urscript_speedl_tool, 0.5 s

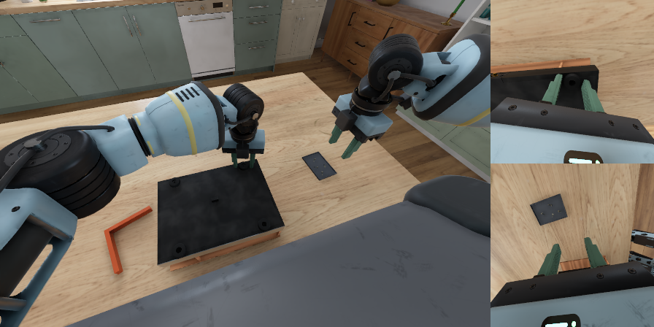R 250 347 318, 0 100 0, 31 0 -95, 46. L -5 439 332, 0 100 0, 100 0 -3, 38. Base. Head -18 53. Camera 549, 0 80 60, 100 0 0

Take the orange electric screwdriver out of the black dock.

speedl(in_tool([0.000, 0.000, 0.000, 0.00, 0.00, 0.00]), a=5) # right
rq_move(149) # right
speedl(in_tool([0.000, 0.000, -0.021, 0.00, 0.00, 0.00]), a=5) # left
rq_move(155) # left
set_base([0.000, 0.000, 0.000])
set_head([0.00, 0.00])
